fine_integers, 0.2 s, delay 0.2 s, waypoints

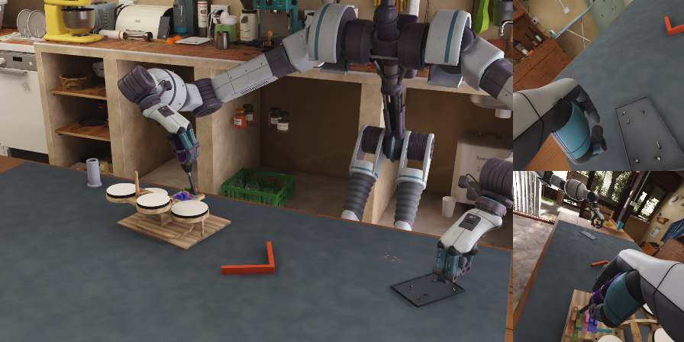R 646 -425 948, -12 18 -98, 38 92 12, 25, tips 22 36 153, 33 80 154, 9 83 153. L 781 362 830, 0 0 -100, -91 42 0, 0, tips 24 -44 134, 27 -72 136, 9 -54 93. Base. Camera 2017 472 1547, -84 -41 -37, -44 90 0
64571,-42474,94832,-5687,-29229,-2275,2499,2219,3595,15265,3264,7988,15403,929,8281,15294,78107,36162,83031,16848,-26508,21,0,2450,-4421,13376,2690,-7221,13565,854,-5429,9251,0,0,0

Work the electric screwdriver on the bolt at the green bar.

64578,-42481,95130,-5306,-29370,-2261,980,2187,6199,14366,3089,7067,15084,823,6748,14726,78076,36210,83020,16717,-26646,61,0,2442,-4432,13375,2683,-7224,13570,849,-5460,9186,56,-48,-4
